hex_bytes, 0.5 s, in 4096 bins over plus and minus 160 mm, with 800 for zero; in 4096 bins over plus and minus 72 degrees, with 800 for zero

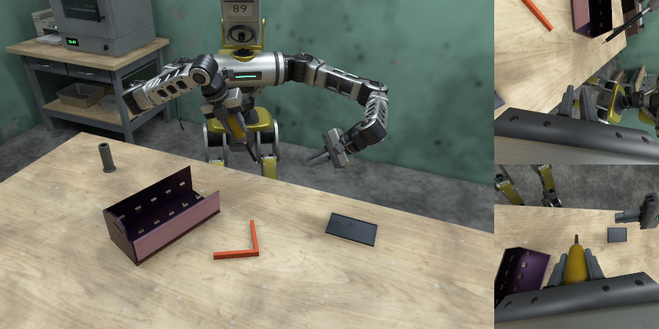R -27 514 911, 39 90 18, 91 -35 -21, 31. L 206 639 929, -70 67 27, -31 -62 72, 13. Base. Camera 824, 0 58 82, 100 -1 0

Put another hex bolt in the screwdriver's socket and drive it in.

5E330D79F8B26E5C10FFF7565E17A993F7B7396E1A800800800
